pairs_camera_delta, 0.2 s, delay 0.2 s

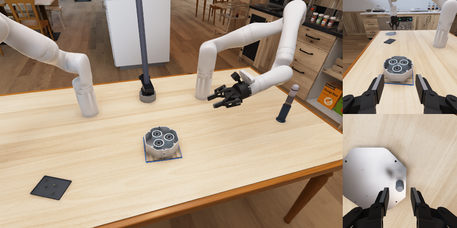R -707 239 668, -4 78 63, -62 -51 60, 36. L 185 -57 856, -93 36 -7, -28 -58 77, 52. Camera 1438, 2 -79 -61

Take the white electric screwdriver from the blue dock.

R: position x=+0 y=+19 z=+16 rotation rx=-0.1 ry=+0.0 rz=+0.0
